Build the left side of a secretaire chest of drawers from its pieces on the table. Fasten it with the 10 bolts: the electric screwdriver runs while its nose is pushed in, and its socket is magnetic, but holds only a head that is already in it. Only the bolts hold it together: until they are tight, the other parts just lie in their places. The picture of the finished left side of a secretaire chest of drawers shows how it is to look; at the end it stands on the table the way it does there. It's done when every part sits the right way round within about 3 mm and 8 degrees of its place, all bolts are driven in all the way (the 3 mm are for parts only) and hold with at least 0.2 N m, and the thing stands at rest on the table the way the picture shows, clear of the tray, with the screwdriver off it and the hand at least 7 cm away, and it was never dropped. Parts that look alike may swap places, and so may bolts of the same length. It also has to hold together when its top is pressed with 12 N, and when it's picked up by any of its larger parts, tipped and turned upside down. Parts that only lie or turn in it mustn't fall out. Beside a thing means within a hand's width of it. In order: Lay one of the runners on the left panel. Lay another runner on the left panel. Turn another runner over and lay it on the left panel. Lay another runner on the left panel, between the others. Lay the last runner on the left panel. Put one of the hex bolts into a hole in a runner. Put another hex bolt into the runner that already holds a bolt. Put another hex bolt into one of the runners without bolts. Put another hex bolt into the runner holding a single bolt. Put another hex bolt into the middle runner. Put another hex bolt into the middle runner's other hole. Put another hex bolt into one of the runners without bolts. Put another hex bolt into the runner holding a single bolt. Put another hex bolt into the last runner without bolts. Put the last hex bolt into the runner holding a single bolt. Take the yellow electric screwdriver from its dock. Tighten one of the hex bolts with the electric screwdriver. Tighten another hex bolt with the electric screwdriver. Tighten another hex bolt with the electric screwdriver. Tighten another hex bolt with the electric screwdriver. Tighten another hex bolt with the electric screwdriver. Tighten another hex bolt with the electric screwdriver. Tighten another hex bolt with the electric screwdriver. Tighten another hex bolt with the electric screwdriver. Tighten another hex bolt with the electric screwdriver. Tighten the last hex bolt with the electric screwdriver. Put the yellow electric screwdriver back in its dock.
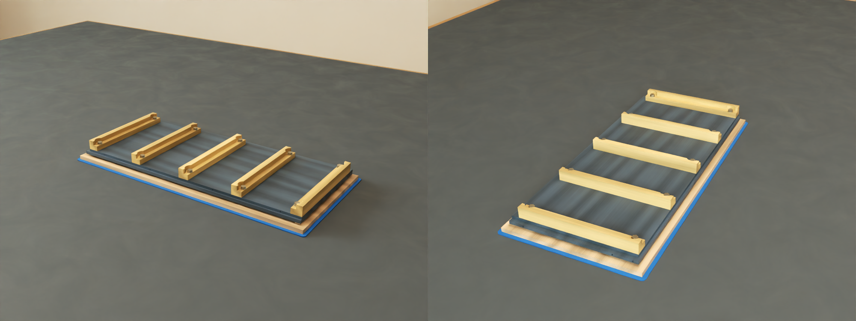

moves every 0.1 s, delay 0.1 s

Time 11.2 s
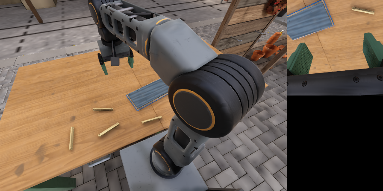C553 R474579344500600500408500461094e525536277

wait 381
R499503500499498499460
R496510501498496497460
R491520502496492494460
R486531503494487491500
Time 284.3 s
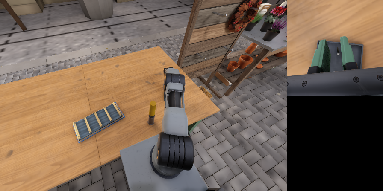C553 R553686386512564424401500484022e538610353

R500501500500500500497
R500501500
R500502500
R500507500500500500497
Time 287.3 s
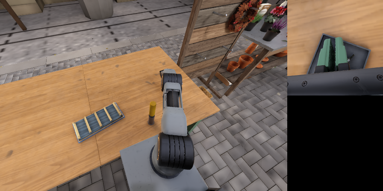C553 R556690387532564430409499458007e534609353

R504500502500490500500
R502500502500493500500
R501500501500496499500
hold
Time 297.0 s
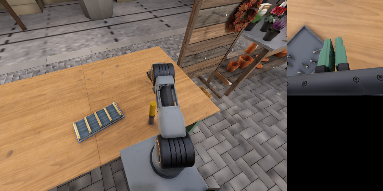C553 R537681382547566441429488430006e520591350

R448497481503490513500
R447497481503490513500
R446497480503490513500
R447496480503490513500
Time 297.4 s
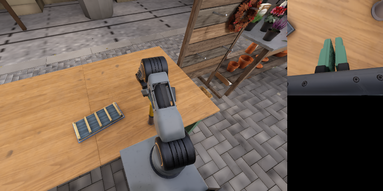C553 R515680374542577452444480419006e509579343

R448496480503490513500
R448497479503490514500
R449497477503490513500
R449498476503490513500
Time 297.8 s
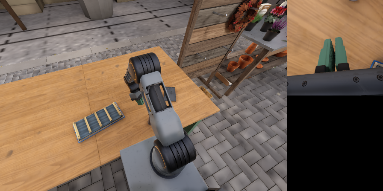C553 R493678365533586461461475411006e500571334

R448499476503490513500
R449500476503490513500
R450501476503490513500
R450502475503490513500
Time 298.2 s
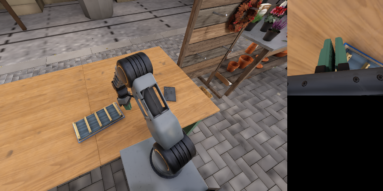C553 R472678354522593470480474406006e491566326

R449501475503490513500
R449501473503490513500
R448500471503490513500
R450500471503490513500
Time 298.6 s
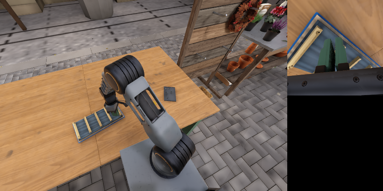C553 R450678343509597477499477403006e484564317

R451501471503490514500
R452502470503490514500
R452503469503490514500
R452504469503489514500
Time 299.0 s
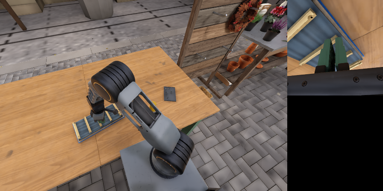C553 R430679330493598481517483403006e477564309

R452504471504489514500
R455504473504490513500
R460504476503491512500
R470508481502493509500
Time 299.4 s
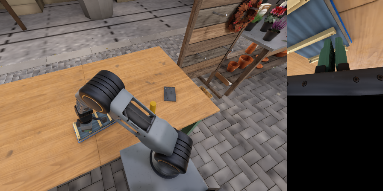C553 R411680318478596484534493406006e471567302

R480510487501495506500
R490510494
R497508498
R499506500500500501500
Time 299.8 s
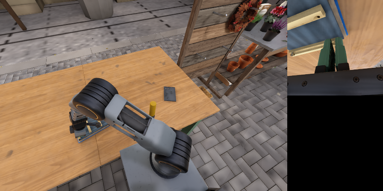C553 R402684312470594484542498409006e466571300

R499503501
hold
hold
hold
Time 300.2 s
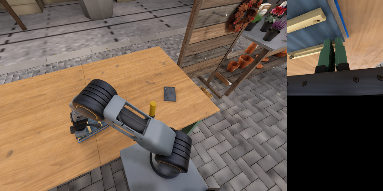C553 R401686312469594484542498409006e465572300

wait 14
R500501500
R500502500
R500503500
R500503500
R500503500
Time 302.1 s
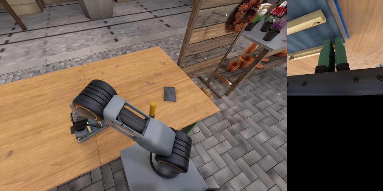C553 R401687312469594484542498409006e465573300

R501503500
R501504500
hold
hold
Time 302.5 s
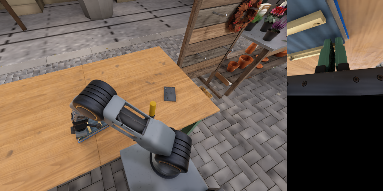C553 R401687312469594484542498409006e465573300

hold
hold
hold
hold
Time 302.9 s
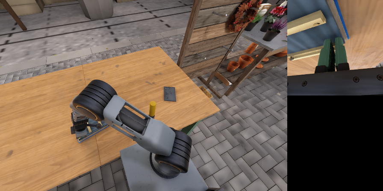C553 R401687312469594484542498409006e465573300

hold
hold
hold
hold
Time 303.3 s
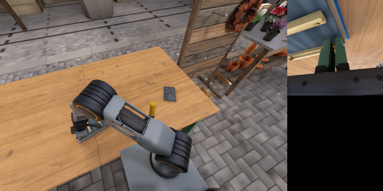C553 R401687312469594484542498409006e465573300

hold
R501502500
R501500500
R501499500
hold
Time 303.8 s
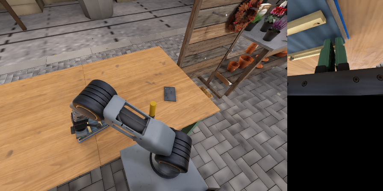C553 R401687312469594484542498409006e465573300

hold
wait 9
R500501500
R500502500
R500503500
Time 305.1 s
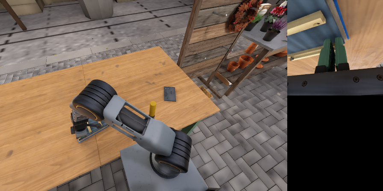C553 R401687312469594484542498409006e465573300

R500503500
hold
hold
hold
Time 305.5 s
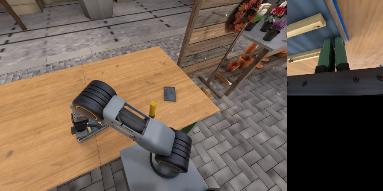C553 R401688312469594484542498409006e465574300

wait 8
R500500500500500500514
R500500500500500500506
hold
hold
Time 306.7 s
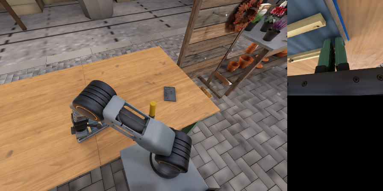C553 R401688312469594484542498409006e465574300

hold
hold
hold
hold
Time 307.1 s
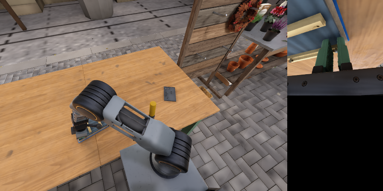C553 R401688312469594484542498409012e465574300

hold
hold
hold
hold
